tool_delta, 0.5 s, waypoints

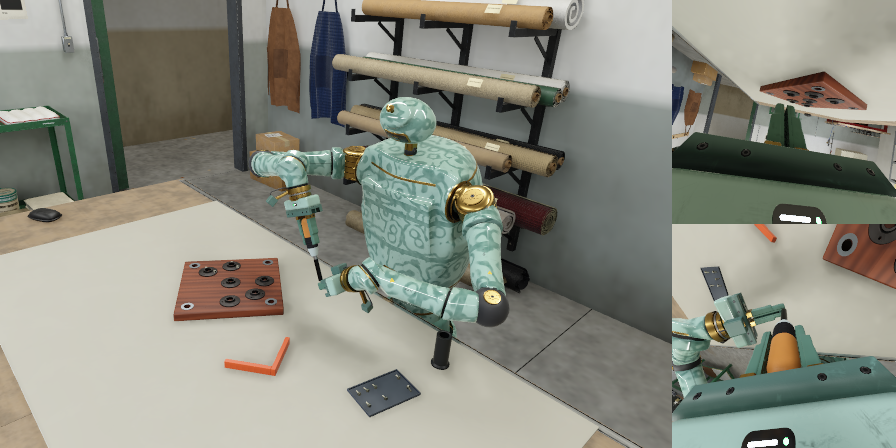R -46 631 1267, 27 91 -30, -60 40 69, 31. L -5 748 1220, -55 54 64, -75 1 -66, 3. Base. Camera 863, 2 42 91, 100 -4 0

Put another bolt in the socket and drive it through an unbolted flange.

R499500498500501500469 L496500499500499500497 B500500500
